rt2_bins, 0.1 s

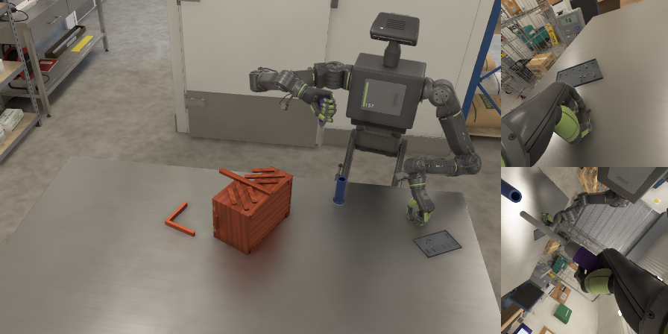R 470 -142 1170, 74 64 -23, -67 72 -17, 0, tips 36 63 103, 20 35 71, 6 34 70, -9 31 65, -21 38 55. L 432 220 757, 25 -15 -96, -62 -78 -4, 0, tips 17 -36 107, 18 -59 108, 6 -43 74, -10 -40 66, -21 -39 59. Base. Camera 1996 96 2090, -76 -27 -60, -34 94 1

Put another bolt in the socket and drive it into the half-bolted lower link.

0 128 128 128 128 128 128 255 128 128 128 128 128 128 128 128 128 128 128 128 128 128 128 128 128 128 128 128 128 254 128 126 127 128 129 127 128 128 127 128 128 127 128 128 127 128 128 128
